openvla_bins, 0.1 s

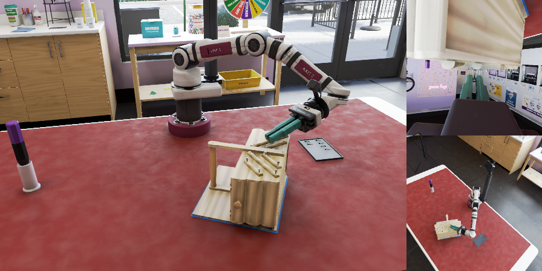R 178 4 865, -83 47 -30, 50 36 -79, 6. Camera 570, -2 -89 -45

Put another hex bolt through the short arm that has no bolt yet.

128 128 128 128 127 128 0
